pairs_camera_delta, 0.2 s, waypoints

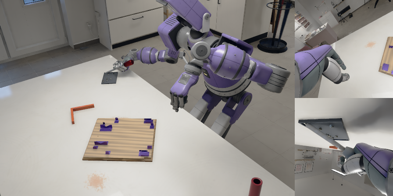R -212 -221 1962, -63 -11 -77, 11 97 -23, 0, tips 35 64 102, 20 38 67, 5 38 66, -10 35 60. L 121 34 1153, 6 84 55, 68 -43 59, 5, tips 15 -32 124, 15 -62 125, 7 -44 74, -10 -41 66. Base. Camera 983, -6 -84 -55

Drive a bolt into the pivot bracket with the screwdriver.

R: position x=+9 y=-9 z=-10 rotation rx=+0.0 ry=+0.4 rz=-0.2 thumb thumb_x=-1 thumb_y=+1 thumb_z=+0 index index_x=+1 index_y=+6 index_z=-9 middle middle_x=+0 middle_y=+8 middle_z=-6 ring ring_x=+0 ring_y=+8 ring_z=-6 | L: position x=+0 y=+0 z=+0 thumb thumb_x=+0 thumb_y=+1 thumb_z=+0 middle middle_x=+0 middle_y=+0 middle_z=+0 ring ring_x=+0 ring_y=+0 ring_z=+0 | base forward=+0 left=+0 turn_left=+0.0
